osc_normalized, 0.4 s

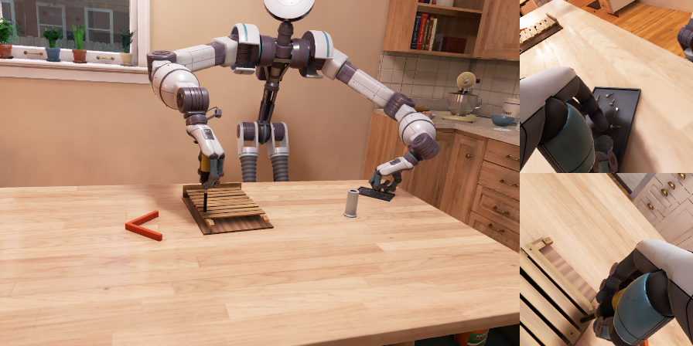R 857 -487 141, -9 -9 -99, 94 33 -11, 20, tips 22 38 153, 34 78 155, 9 80 154. L 666 288 14, -17 2 -99, 17 99 0, 0, tips 24 -43 134, 27 -73 135, 8 -54 93. Base. Camera 2050 -702 539, -91 30 -29, 29 96 8

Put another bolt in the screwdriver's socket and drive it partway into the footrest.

[0.000, 0.000, 0.000, 0.000, 0.000, 0.000, 0.91, 0.000, 0.000, 0.000, 0.000, 0.000, 0.000, 0.000, 0.000, 0.000, 0.000, 0.000, -0.038, 0.000, 0.000, 0.000, 1.00, 0.000, 0.000, 0.000, 0.000, 0.000, 0.000, 0.000, 0.000, 0.000, 0.000, 0.000, 0.000]
